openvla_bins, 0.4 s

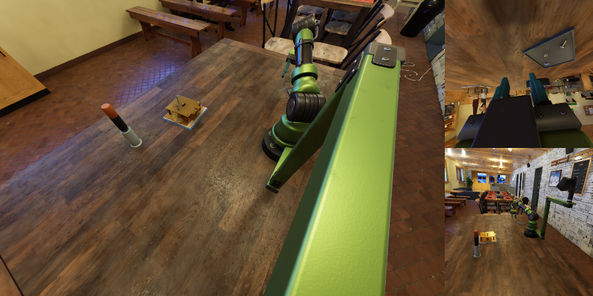R 361 -392 810, -36 90 24, 89 41 -20, 44. Camera 534, 0 -55 -83

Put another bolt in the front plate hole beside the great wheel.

165 149 112 126 135 122 119
